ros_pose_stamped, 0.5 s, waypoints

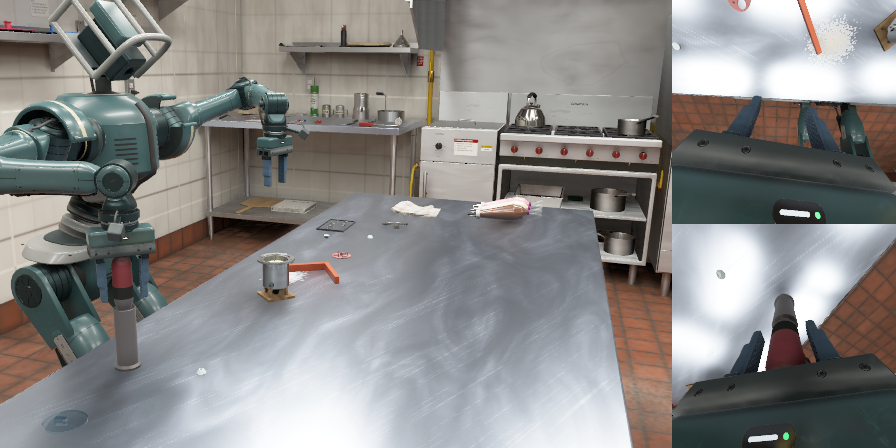R 376 -431 143, 0 0 -100, -70 -71 0, 58. L 358 285 233, -1 0 -100, -17 -99 0, 61. Base. Camera 1100 -1391 553, -31 92 -24, 95 32 1
right_pose: {position: {x: 0.3759, y: -0.4310, z: 0.1433}, orientation: {x: 0.925, y: -0.381, z: 0.001, w: 0.002}}
right_gripper: {position: 0.0584}
left_pose: {position: {x: 0.3578, y: 0.2845, z: 0.2328}, orientation: {x: 0.996, y: -0.086, z: -0.003, w: 0.001}}
left_gripper: {position: 0.0612}
base: {forward: 0.0000, left: 0.0000, turn_left: 0.000}

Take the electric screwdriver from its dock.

right_pose: {position: {x: 0.3757, y: -0.4311, z: 0.1439}, orientation: {x: 0.925, y: -0.381, z: 0.001, w: 0.002}}
right_gripper: {position: 0.0070}
left_pose: {position: {x: 0.3579, y: 0.2844, z: 0.2326}, orientation: {x: 0.996, y: -0.086, z: -0.003, w: 0.001}}
base: {forward: -0.0001, left: 0.0001, turn_left: 0.000}
